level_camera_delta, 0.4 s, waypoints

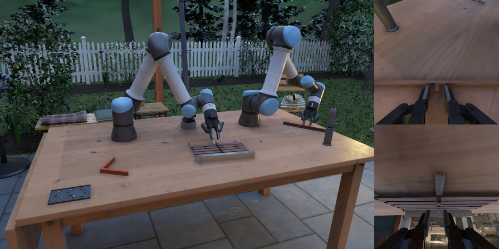R 155 552 1440, 14 65 -74, 98 0 18, 26. L 792 583 1745, -38 77 -52, -81 -1 58, 26. Camera 612, 0 32 95, 100 -1 0

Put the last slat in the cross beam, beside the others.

R449484458509529501500 L500500500500500500474
